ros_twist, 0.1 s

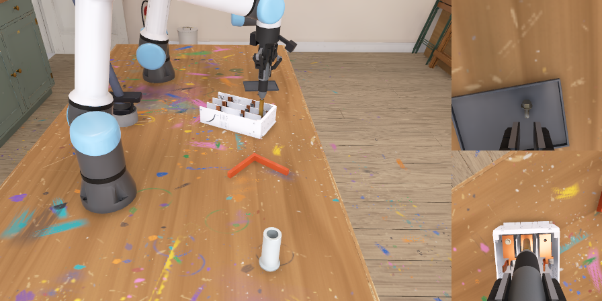R 510 -46 980, -1 1 -100, -50 -87 0, 32. L 556 326 823, 0 0 -100, 100 -9 0, 14. Camera 396 -1185 1437, -1 83 -56, 100 1 0

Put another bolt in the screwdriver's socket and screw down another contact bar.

right_twist: {linear: {x: 0.000, y: 0.000, z: 0.000}, angular: {x: 0.00, y: 0.00, z: 0.00}}
right_gripper: {position: 0.022}
left_twist: {linear: {x: 0.000, y: 0.000, z: 0.000}, angular: {x: 0.00, y: 0.00, z: 0.00}}
left_gripper: {position: 0.014}
